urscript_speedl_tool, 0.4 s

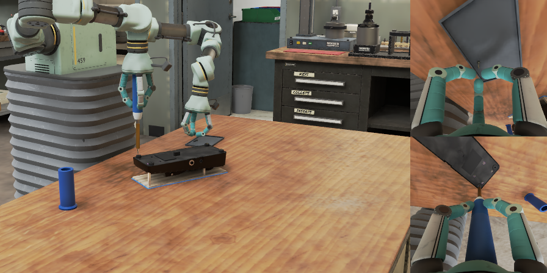R -193 346 1675, -2 100 0, -74 -1 -67, 22, tips 0 -17 146, 19 7 146, -16 12 146. L -39 550 2078, -13 98 -12, 95 9 -31, 12, tips 0 14 133, 12 -7 132, -12 -7 133. Base. Camera 576, 0 26 97, 100 0 0

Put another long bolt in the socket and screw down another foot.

speedl(in_tool([0.001, 0.000, 0.003, 0.00, 0.00, 0.00]), a=5) # right
rq_move(242) # right
set_thumb([0.000, 0.000, 0.000]) # right
set_index([0.000, 0.000, 0.000]) # right
set_middle([0.000, 0.000, 0.000]) # right
speedl(in_tool([0.000, 0.000, 0.000, 0.00, 0.00, 0.00]), a=5) # left
rq_move(233) # left
set_thumb([0.000, 0.000, 0.000]) # left
set_index([0.000, 0.000, 0.000]) # left
set_middle([0.000, 0.000, 0.000]) # left
set_base([0.000, 0.000, 0.000])
